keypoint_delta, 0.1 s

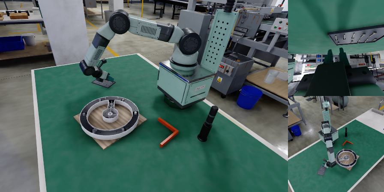R -205 567 974, 46 66 60, -85 12 52, 24. Camera 616, 4 58 81, 100 -6 0

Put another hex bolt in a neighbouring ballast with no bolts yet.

R498509504508488505500488511
